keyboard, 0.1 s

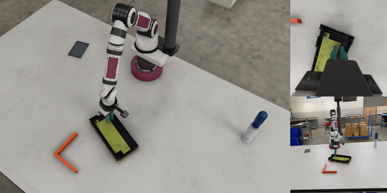R -163 1041 589, -10 99 9, 64 -1 77, 11. Camera 1086, 0 83 56, 100 0 0

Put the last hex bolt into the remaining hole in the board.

> f1
